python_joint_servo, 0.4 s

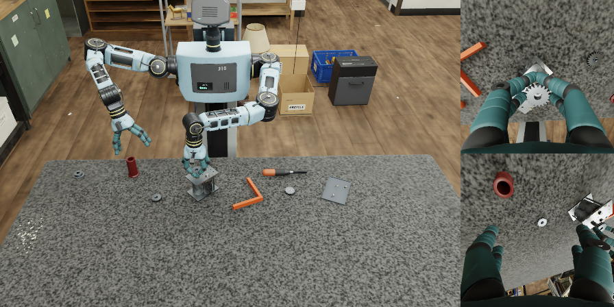R joints 29 108 -32 127 -69 60 114, 392 -330 204, 23 28 -93, -3 96 28, 112, tips 19 -66 131, 19 66 131, -19 66 131, -19 -66 131. L joints 81 -1 -83 70 77 -92 156, 484 -74 143, 5 -1 -100, -7 -100 0, 0, tips 18 4 129, 19 -6 130, -19 -24 131, -19 27 131. Torso joints 660. Base. Camera 1597 44 1146, -77 1 -63, 2 100 0
right.servo_j([0.506, 1.878, -0.550, 2.218, -1.206, 1.054, 1.989])
right.gripper.move(0.112)
right.move_thumb(0.019, -0.066, 0.131)
right.move_index(0.019, 0.066, 0.131)
right.move_middle(-0.019, 0.066, 0.131)
right.move_ring(-0.019, -0.066, 0.131)
left.servo_j([1.421, -0.010, -1.451, 1.226, 1.345, -1.608, 2.716])
left.gripper.move(0.000)
left.move_thumb(0.018, 0.004, 0.129)
left.move_index(0.019, -0.006, 0.130)
left.move_middle(-0.019, -0.024, 0.131)
left.move_ring(-0.019, 0.027, 0.131)
torso.move(0.660)
base.move(0.000, 0.000, 0.000)

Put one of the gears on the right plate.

left.servo_j([1.416, -0.008, -1.453, 1.229, 1.341, -1.604, 2.718])
left.move_thumb(0.018, -0.016, 0.116)
left.move_index(0.019, 0.026, 0.106)
left.move_middle(-0.019, 0.012, 0.113)
left.move_ring(-0.019, -0.010, 0.114)
